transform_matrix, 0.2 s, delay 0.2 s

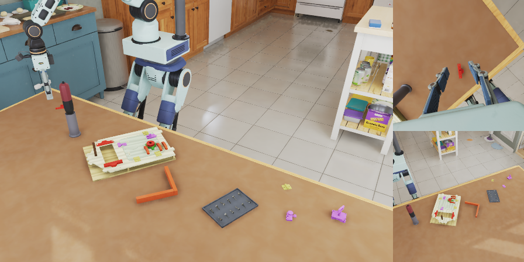R 527 -171 89, 0 0 -100, -55 -83 0, 60. Base. Camera 1348 1127 773, -71 -45 -54, -53 85 0
matrix: 0.832 -0.554 0.001 0.527 -0.554 -0.832 -0.002 -0.171 0.002 0.001 -1.000 0.089; gripper: 0.060
base: 0.000 0.000 0.000

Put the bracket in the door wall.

matrix: 0.771 -0.632 0.073 0.509 -0.628 -0.775 -0.074 -0.155 0.104 0.011 -0.995 0.068; gripper: 0.021
